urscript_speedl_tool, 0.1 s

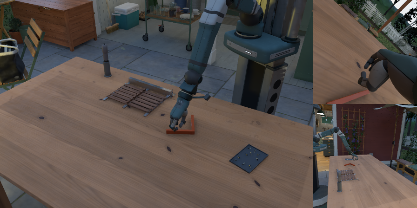R 86 808 1012, -1 100 -3, -67 -3 -74, 4, tips 17 33 106, 18 61 108, 6 44 74. Base. Camera 880, -1 55 83, 100 1 0

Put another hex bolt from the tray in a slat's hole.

speedl(in_tool([0.227, -0.032, 0.002, 0.00, -0.01, -0.47]), a=5)
rq_move(243)
set_thumb([0.000, 0.000, 0.000])
set_index([0.000, 0.000, 0.000])
set_middle([0.000, 0.000, 0.000])
set_base([0.000, 0.000, 0.00])
